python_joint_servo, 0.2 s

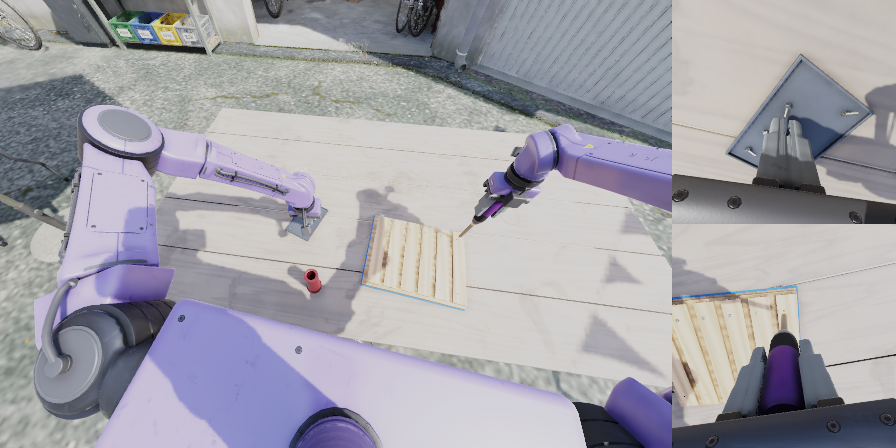R joints 129 43 33 93 98 75 3, 540 -309 955, 0 0 -100, 7 -100 0, 30. L joints 106 36 40 105 -84 -53 94, 490 198 798, 15 3 -99, -17 98 0, 4. Torso joints 765. Base. Camera 116 15 1464, 49 11 -86, 22 -97 0
right.servo_j([2.249, 0.750, 0.568, 1.618, 1.719, 1.305, 0.057])
right.gripper.move(0.030)
left.servo_j([1.848, 0.621, 0.700, 1.829, -1.458, -0.930, 1.642])
left.gripper.move(0.004)
torso.move(0.765)
base.move(0.000, 0.000, 0.000)

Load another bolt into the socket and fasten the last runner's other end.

right.servo_j([2.218, 0.745, 0.571, 1.606, 1.717, 1.278, 0.067])
right.gripper.move(0.021)
left.servo_j([1.794, 0.610, 0.708, 1.795, -1.501, -0.910, 1.651])
left.gripper.move(0.007)
torso.move(0.767)
